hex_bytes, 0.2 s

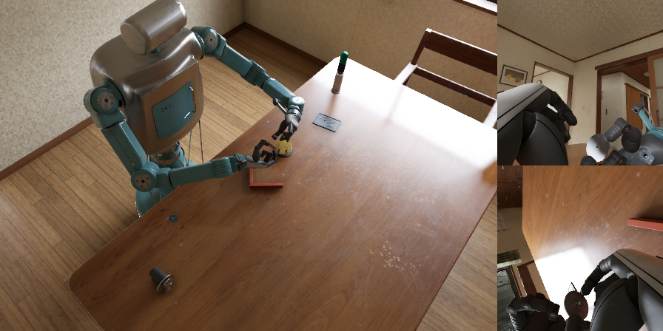R 100 1099 952, 62 -34 71, 57 81 -11, 17, tips 16 25 106, 17 69 108, 6 45 63. L 117 1091 969, -61 34 -71, -39 66 65, 29, tips 16 -17 107, 16 -77 108, 6 -43 74. Base. Camera 2031, 1 79 61, 100 -1 0

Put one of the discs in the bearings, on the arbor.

800800800800800800F8C8008008008008008008008008007FD805815800800800B718017EF80380480E800800800800800800800
